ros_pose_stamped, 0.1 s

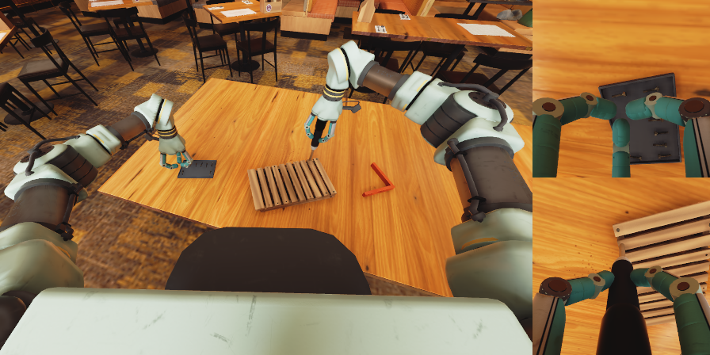R 601 -173 167, 0 5 -100, -87 50 2, 22, tips 0 -17 145, 17 9 146, -18 10 146. L 550 364 44, -11 9 -99, 95 30 -7, 12, tips 0 14 132, 12 -7 133, -12 -7 132. Base. Camera 94 4 599, 59 1 -81, 2 -100 0
right_pose: {position: {x: 0.6011, y: -0.1734, z: 0.1674}, orientation: {x: -0.500, y: 0.865, z: 0.021, w: 0.012}}
right_gripper: {position: 0.0218}
right_thumb: {thumb_x: 0.0000, thumb_y: -0.0167, thumb_z: 0.1451}
right_index: {index_x: 0.0172, index_y: 0.0094, index_z: 0.1459}
right_middle: {middle_x: -0.0177, middle_y: 0.0102, middle_z: 0.1461}
left_pose: {position: {x: 0.5502, y: 0.3635, z: 0.0444}, orientation: {x: -0.591, y: -0.804, z: -0.006, w: 0.071}}
left_gripper: {position: 0.0116}
left_thumb: {thumb_x: 0.0000, thumb_y: 0.0139, thumb_z: 0.1325}
left_index: {index_x: 0.0121, index_y: -0.0070, index_z: 0.1327}
left_middle: {middle_x: -0.0117, middle_y: -0.0069, middle_z: 0.1323}
base: {forward: 0.0000, left: 0.0000, turn_left: 0.000}

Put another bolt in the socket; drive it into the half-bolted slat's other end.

right_pose: {position: {x: 0.6001, y: -0.1745, z: 0.1423}, orientation: {x: -0.501, y: 0.865, z: 0.022, w: 0.009}}
right_gripper: {position: 0.0071}
right_thumb: {thumb_x: 0.0000, thumb_y: 0.0019, thumb_z: 0.1356}
right_index: {index_x: -0.0093, index_y: -0.0054, index_z: 0.1292}
right_middle: {middle_x: 0.0089, middle_y: -0.0052, middle_z: 0.1293}
left_pose: {position: {x: 0.5513, y: 0.3634, z: 0.0439}, orientation: {x: -0.591, y: -0.803, z: -0.006, w: 0.072}}
left_gripper: {position: 0.0118}
left_thumb: {thumb_x: 0.0000, thumb_y: 0.0140, thumb_z: 0.1325}
left_index: {index_x: 0.0121, index_y: -0.0071, index_z: 0.1327}
left_middle: {middle_x: -0.0117, middle_y: -0.0070, middle_z: 0.1323}
base: {forward: 0.0001, left: 0.0002, turn_left: 0.000}
